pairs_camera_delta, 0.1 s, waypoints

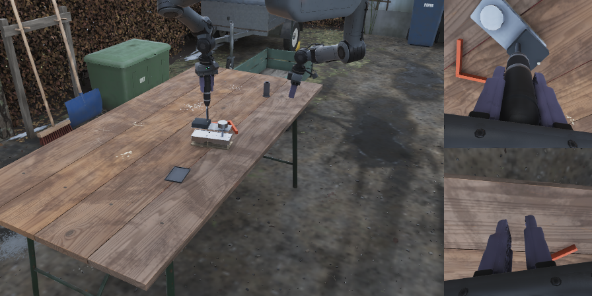R 363 -279 2151, -18 85 50, -19 47 -86, 20. L -71 -277 1924, 0 88 48, -95 15 -28, 33. Base. Camera 975, 0 -88 -48

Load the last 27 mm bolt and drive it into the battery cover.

R: position x=+0 y=+0 z=+0 rotation rx=+0.2 ry=-0.2 rz=-0.1 | L: position x=+0 y=-2 z=-1 rotation rx=+0.3 ry=+0.1 rz=+0.3 grip=-33 | base forward=+0 left=+0 turn_left=+0.0
